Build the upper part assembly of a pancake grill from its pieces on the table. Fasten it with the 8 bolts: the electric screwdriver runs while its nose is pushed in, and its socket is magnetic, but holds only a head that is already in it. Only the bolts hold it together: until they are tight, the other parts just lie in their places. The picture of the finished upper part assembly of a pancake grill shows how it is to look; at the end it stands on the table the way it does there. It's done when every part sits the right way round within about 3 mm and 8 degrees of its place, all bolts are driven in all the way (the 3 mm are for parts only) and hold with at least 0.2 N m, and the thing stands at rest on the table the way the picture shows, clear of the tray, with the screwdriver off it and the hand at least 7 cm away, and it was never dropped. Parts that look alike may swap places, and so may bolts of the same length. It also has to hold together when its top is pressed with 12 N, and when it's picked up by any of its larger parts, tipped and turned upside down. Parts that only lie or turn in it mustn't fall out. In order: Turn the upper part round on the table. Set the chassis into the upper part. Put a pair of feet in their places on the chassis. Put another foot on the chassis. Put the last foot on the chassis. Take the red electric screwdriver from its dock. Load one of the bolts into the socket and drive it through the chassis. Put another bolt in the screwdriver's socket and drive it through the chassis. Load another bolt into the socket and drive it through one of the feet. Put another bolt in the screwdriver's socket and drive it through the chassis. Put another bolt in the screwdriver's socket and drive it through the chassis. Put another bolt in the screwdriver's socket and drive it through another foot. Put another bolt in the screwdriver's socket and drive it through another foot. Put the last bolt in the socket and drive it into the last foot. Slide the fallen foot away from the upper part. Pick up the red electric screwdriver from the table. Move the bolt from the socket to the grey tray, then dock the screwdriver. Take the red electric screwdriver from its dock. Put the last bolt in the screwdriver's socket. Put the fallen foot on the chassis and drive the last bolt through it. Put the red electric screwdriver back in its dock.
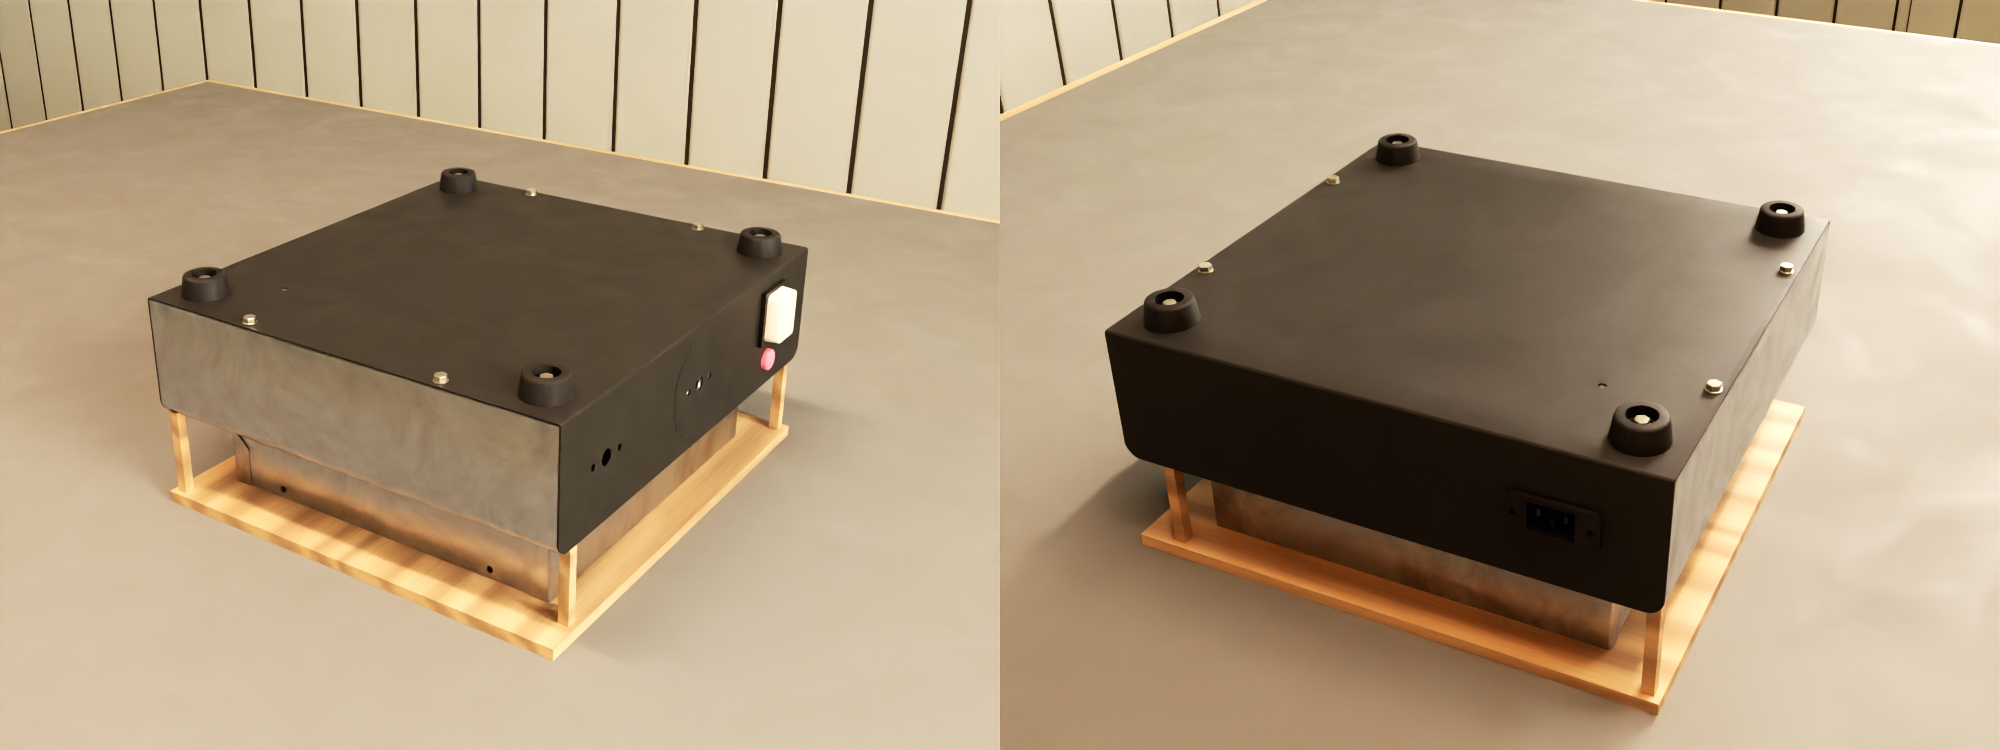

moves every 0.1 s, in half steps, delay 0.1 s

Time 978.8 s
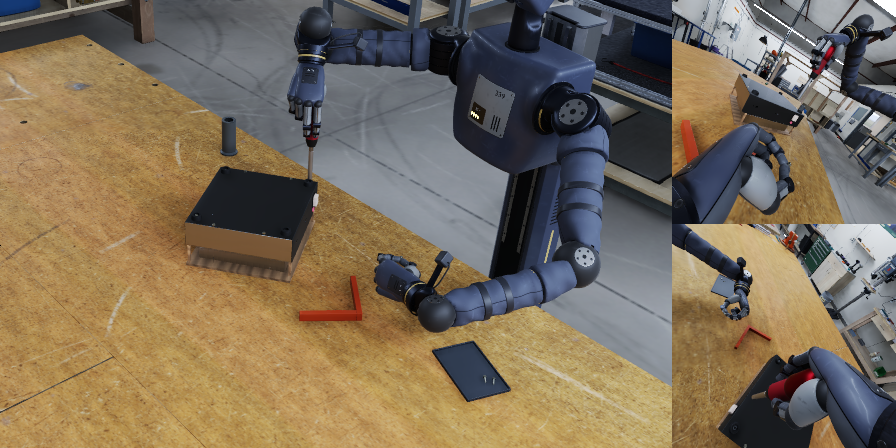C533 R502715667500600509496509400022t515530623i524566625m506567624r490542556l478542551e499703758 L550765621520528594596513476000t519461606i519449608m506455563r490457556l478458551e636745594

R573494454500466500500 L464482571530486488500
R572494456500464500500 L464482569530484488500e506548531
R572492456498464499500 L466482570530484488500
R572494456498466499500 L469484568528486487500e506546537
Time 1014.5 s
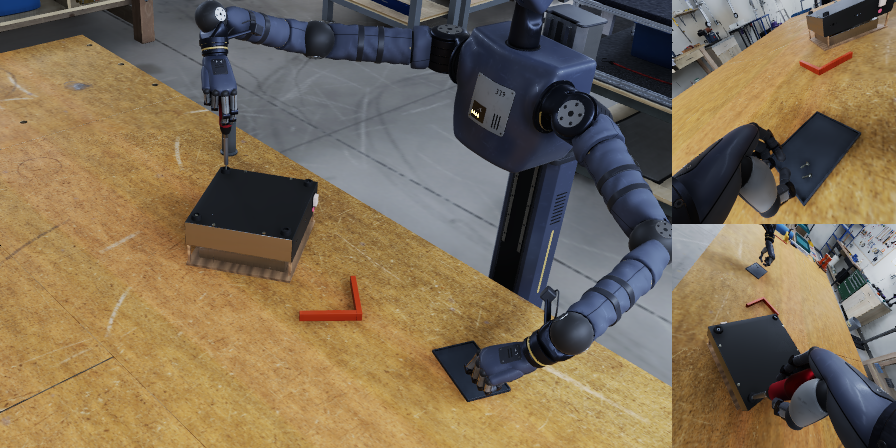C533 R450723693497599510531511405022t515530623i523567625m506568625r490542556l478542551e499698755 L591782548500596528600500501003t518466606i518440608m506457574r490460566l479461559e669726589

R501502498
R500502500
R502500501
R502500501
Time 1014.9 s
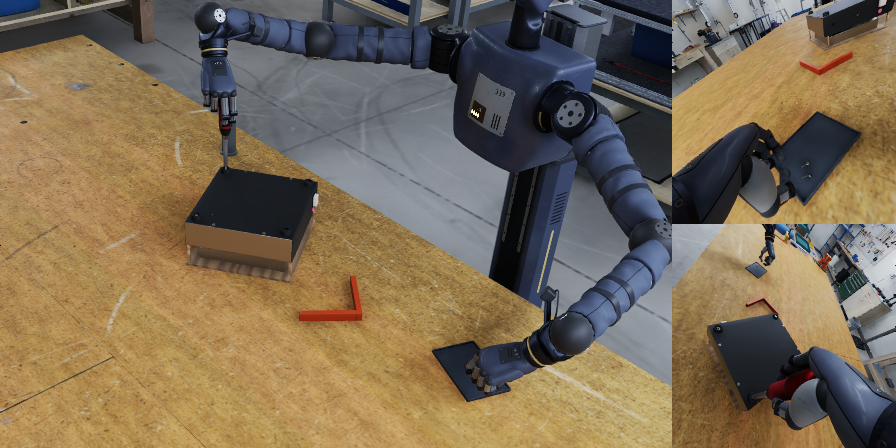C533 R450724693497599510531510405022t515530623i523567625m506568625r490542556l478542551e499699755 L591783548500596528600500501003t518466606i518440608m506457574r490460566l479461559e669726589

hold
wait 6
R502500501
hold
R500502500
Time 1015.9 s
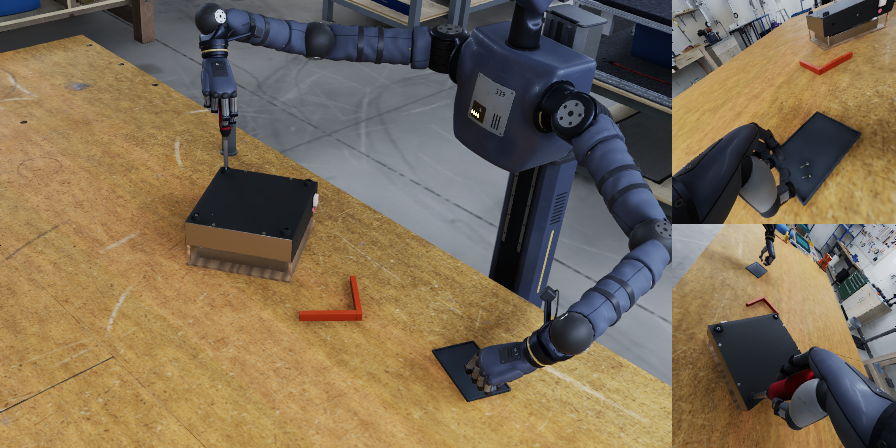C533 R450725693497599510531511405022t515530623i523567625m506568625r490542556l478542551e499699755 L591783548500596528600500501003t518466606i518440608m506457574r490460566l479461559e669726589

R500502500
R500504500
hold
R501502502
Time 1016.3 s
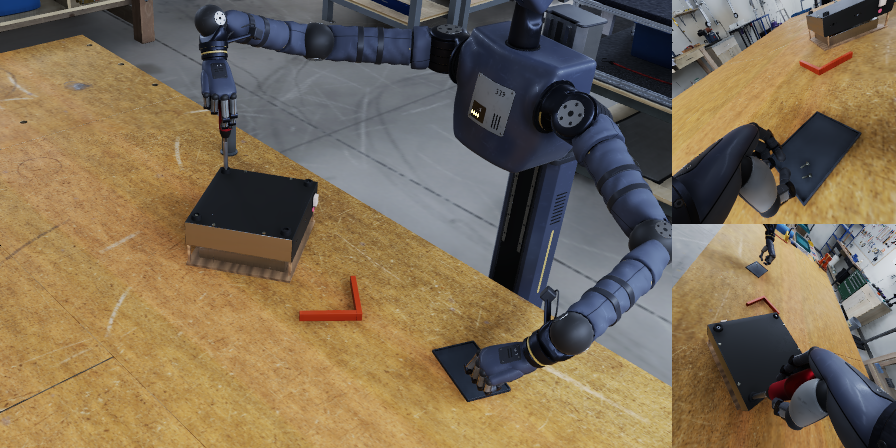C533 R450725693497599510531510405022t515530623i523567625m506568625r490542556l478542551e499700755 L591783548500596528600500501003t518466606i518440608m506457574r490460566l479461559e669726589

hold
hold
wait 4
R501500504
R500500506
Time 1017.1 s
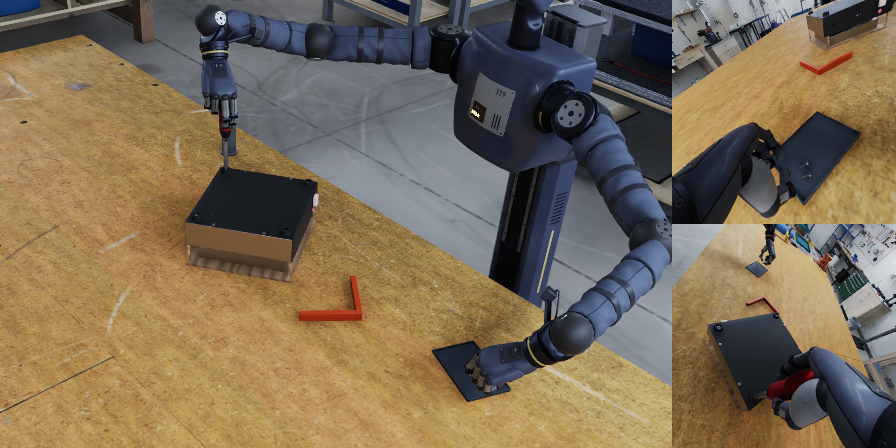C533 R450726693497599510531510405022t515530623i523567625m506568625r490542556l478542551e499700756 L591783548500596528600500501003t518466606i518440608m506457574r490460566l479461559e669726589

R496500499
R494500492
R502500494
R510502503 L500500500
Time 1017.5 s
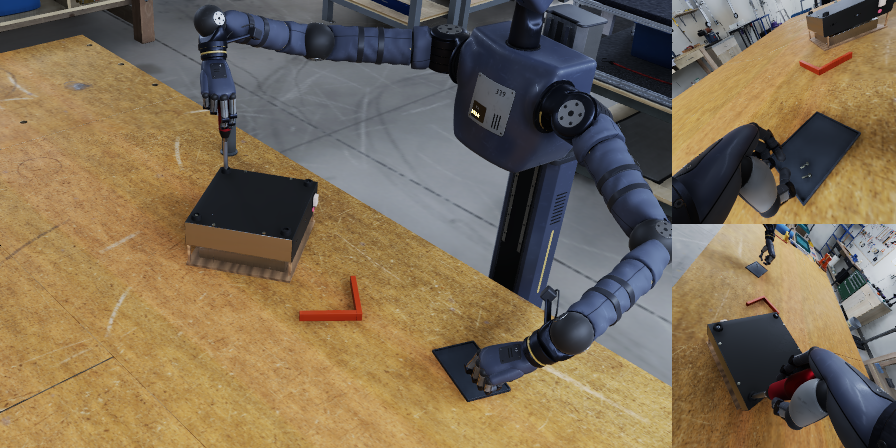C533 R449726693497599510531510405022t515530623i523567625m506568625r490542556l478542551e499699755 L591782548500596528600500501003t518466606i518440608m506457574r490460566l479461559e669726589

R501502504
R490500506
R494500500
R502500499t502519493
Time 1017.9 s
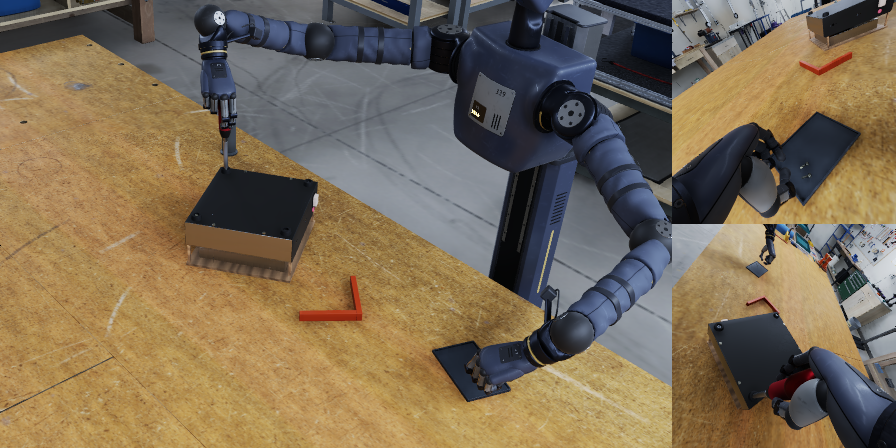C533 R449726694497599510531510405022t515531623i523568625m506568625r490542556l478542551e499700755 L592782548500596528600500501003t518466606i518440608m506457574r490460566l479461559e669726589

hold
R502502501500502500500
hold
hold
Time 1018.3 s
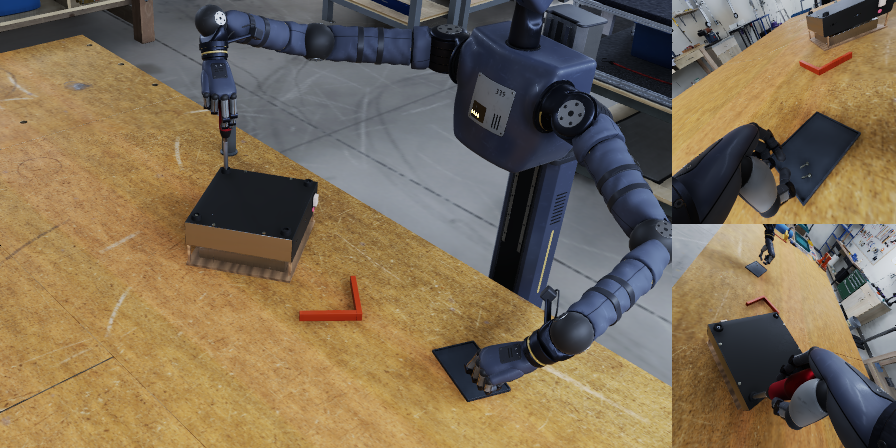C533 R450726694497599510530510405022t515531623i523567625m506568625r490542556l478542551e499700756 L591782548500596528600500501003t518466606i518440608m506457574r490460566l479461559e669726589

hold
hold
Rt501519493
hold
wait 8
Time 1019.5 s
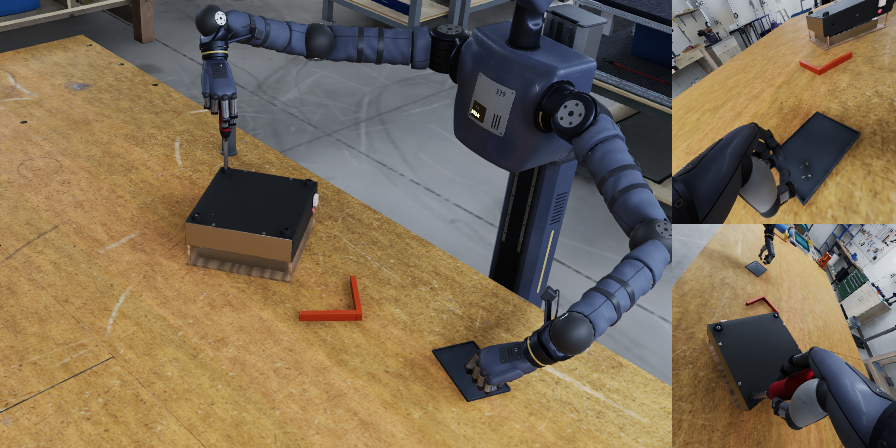C533 R450726693497599510530510405022t515530623i523567625m506568625r490542556l478542551e499700756 L591782548500596528600500501003t518466606i518440608m506457574r490460566l479461559e669726589

hold
hold
hold
hold
hold
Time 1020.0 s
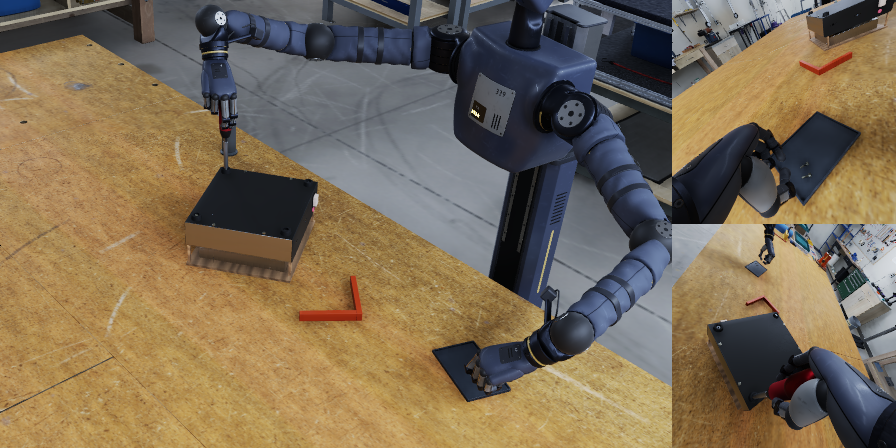C533 R450726693497599510530510405022t515530623i523567625m506568625r490542556l478542551e499700756 L591782548500596528600500501003t518466606i518440608m506457574r490460566l479461559e669726589

hold
hold
hold
hold
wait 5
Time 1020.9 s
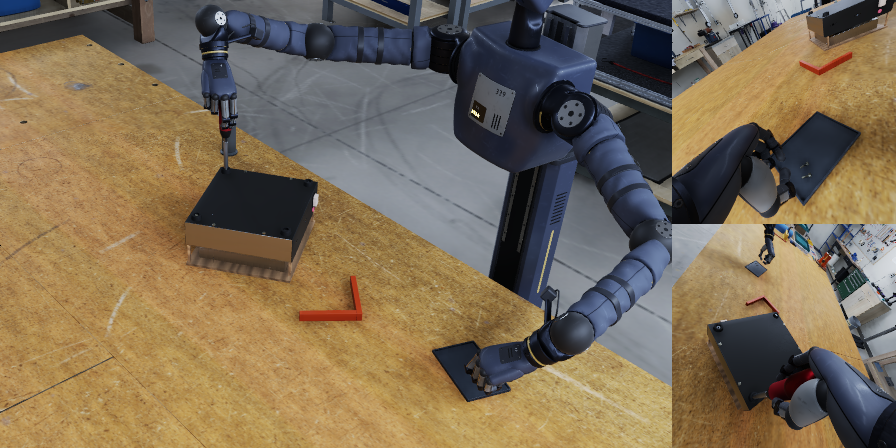C533 R450726693497599510530510405022t515530623i523567625m506568625r490542556l478542551e499700756 L591782548500596528600500501003t518466606i518440608m506457574r490460566l479461559e669726589

hold
hold
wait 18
Rt501519493
hold
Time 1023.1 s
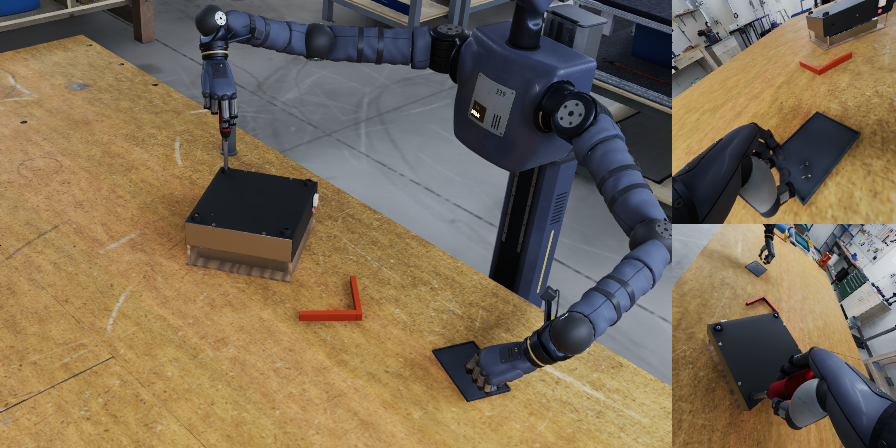C533 R450726693497599510530510405022t515530623i523567625m506568625r490542556l478542551e499700756 L592782548500596528600500501003t518466606i518440608m506457574r490460566l479461559e669726589

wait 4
Rt501521492i499490497m500491497
R500506500t503531486i498485495m500486494
R500510500t503532485i498484495m500485494
R499512502t504534484i498483495m500483494
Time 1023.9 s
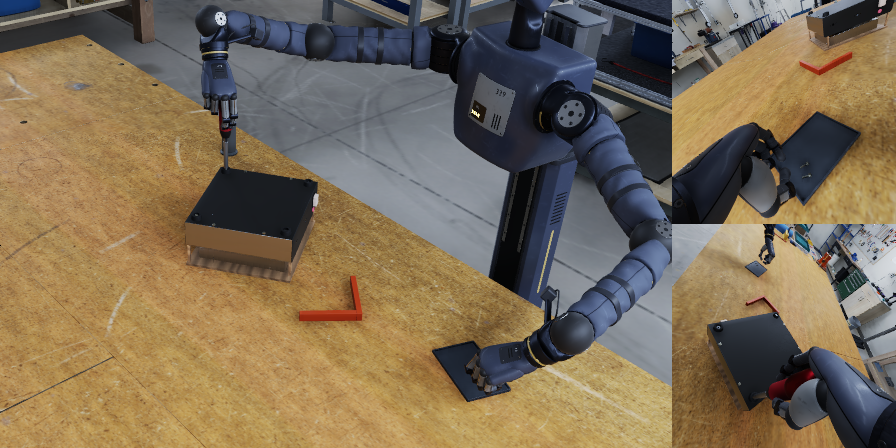C533 R450726693497599510530510405021t515531623i523567625m506568624r490543556l478542551e499700756 L592782548500596528600500501003t518466606i518440608m506457574r490460566l479461559e669726589

R499512502
hold
R498510501t504535484
R498510501
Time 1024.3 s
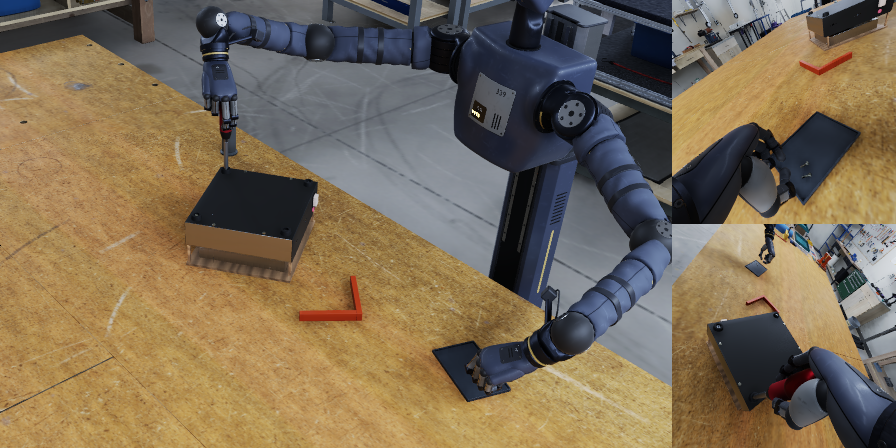C533 R450727693496599510530510405021t514531623i524566625m506567625r490543556l478542551e499701756 L592782548500596528600500501003t518466606i518440608m506457574r490460566l479461559e669726589

hold
hold
hold
hold
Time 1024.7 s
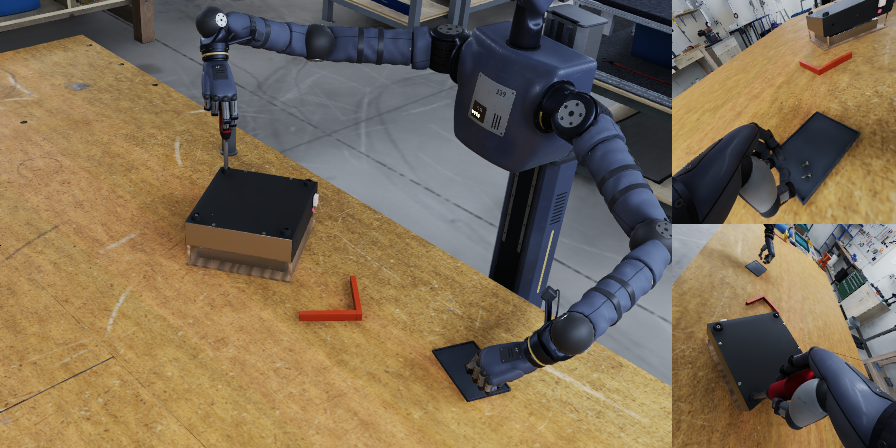C533 R450727693497599509530510405021t514531623i524566625m507567625r490543556l478542551e499701756 L592782548500596528600500501003t518466606i518440608m506457574r490460566l479461559e669726589

R499510502
hold
R498510501e502524486
hold
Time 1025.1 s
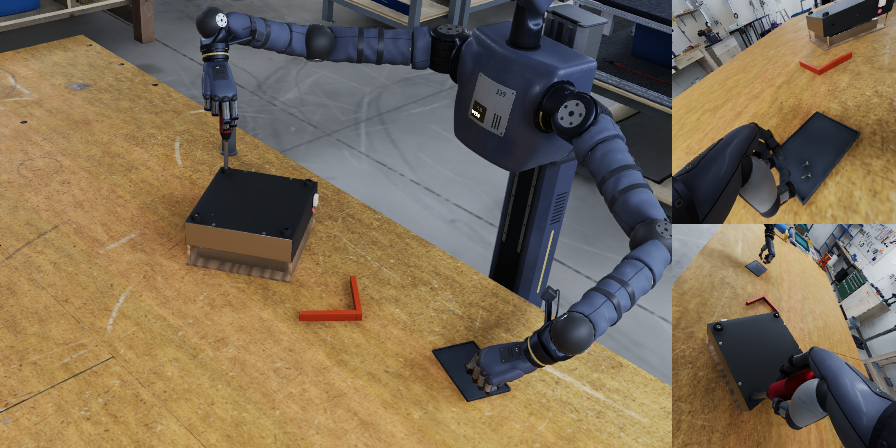C533 R450727694496599509530510405021t514531623i524566625m507567625r490543556l478542551e499701756 L592782548500596528600500501003t518466606i518440608m506457574r490460566l479461559e669726589

R498512501
hold
R499510502t505535484
R499512502
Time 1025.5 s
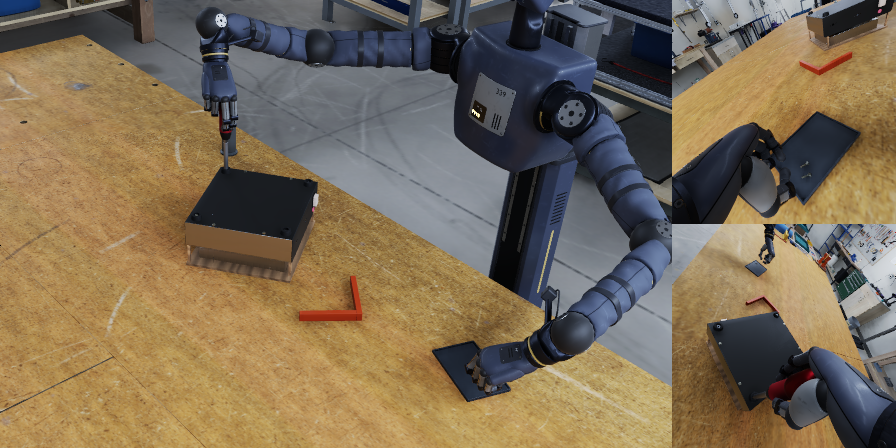C533 R450727693497600509530510405021t514531623i524566625m507567625r490543556l478542551e499704755 L592782548500596528600500501003t518466606i518440608m506457574r490460566l479461559e669726589

R498512501
hold
hold
R499512502
